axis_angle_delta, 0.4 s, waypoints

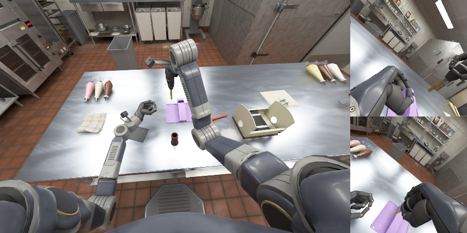R 585 -16 308, 7 6 -100, 99 11 8, 26, tips 15 28 123, 23 68 125, 7 71 124, -10 43 56, -21 42 51. L 569 67 165, 29 -96 -7, -96 -29 -1, 0, tips 18 -39 106, 19 -53 107, 6 -43 71, -10 -42 62, -21 -40 56. Base. Camera 107 -5 673, 59 -4 -80, -7 -100 0

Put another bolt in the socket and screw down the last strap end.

right position: 1.5 -7.1 0.0; rotation: 0.02 -0.17 -0.98 1.0; gripper: 1.1; thumb: 0.2 3.0 -1.2; index: -0.2 -1.0 -0.3; middle: -0.1 -1.8 -0.8; ring: 0.0 -0.1 0.1; little: 0.1 -0.1 0.0
left position: -1.3 3.9 0.0; rotation: 0.89 0.35 0.31 20.6; gripper: 0.3; thumb: 0.0 0.5 0.0; index: -0.1 -0.7 0.0; middle: 0.0 -0.1 0.4; ring: -0.1 0.0 0.3; little: 0.0 0.0 0.3
base: 0.0 0.0 0.0
